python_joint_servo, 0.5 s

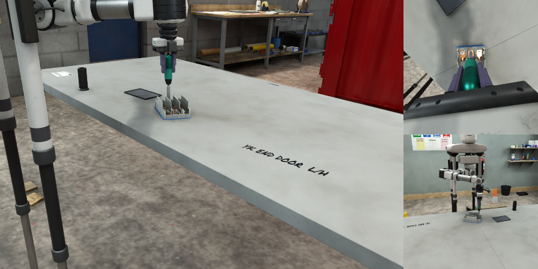R joints 61 95 -93 118 -87 85 -18, 673 -15 916, 1 0 -100, 97 -25 1, 30. Torso joints 657. Base. Camera -193 -1081 1210, 65 65 -38, 72 -70 4
arm.servo_j([1.060, 1.659, -1.619, 2.059, -1.525, 1.483, -0.321])
arm.gripper.move(0.030)
torso.move(0.657)
base.move(0.000, 0.000, 0.000)

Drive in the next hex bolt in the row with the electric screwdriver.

arm.servo_j([1.062, 1.677, -1.588, 2.053, -1.484, 1.503, -0.328])
arm.gripper.move(0.001)
